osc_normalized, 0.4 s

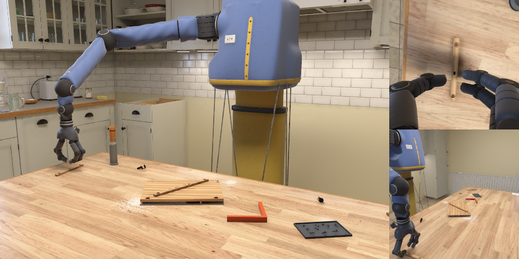R 754 -623 45, 0 0 -100, -17 99 0, 28, tips 0 -27 159, 15 24 160, -15 24 160. Base. Camera 1829 785 523, -83 -53 -19, -54 84 0

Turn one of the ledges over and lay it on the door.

[0.001, 0.005, -0.064, 0.000, 0.000, 0.000, 0.63, 0.000, 0.000, 0.000, 0.000, 0.000, 0.000, 0.000, 0.000, 0.000, 0.000, 0.000, 0.000]
